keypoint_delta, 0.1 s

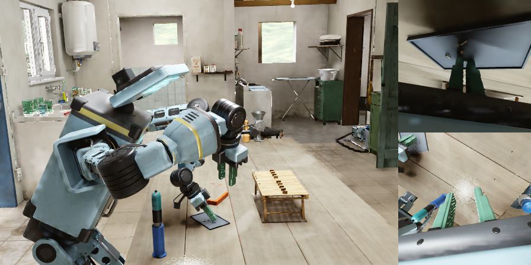R 70 352 1050, -1 94 33, 65 26 -72, 32. L 36 637 1422, 58 82 2, -4 0 100, 6. Base. Camera 1416, -1 20 98, 100 3 0

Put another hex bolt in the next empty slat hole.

R500500500 L500496500500500494500500506 B500500500
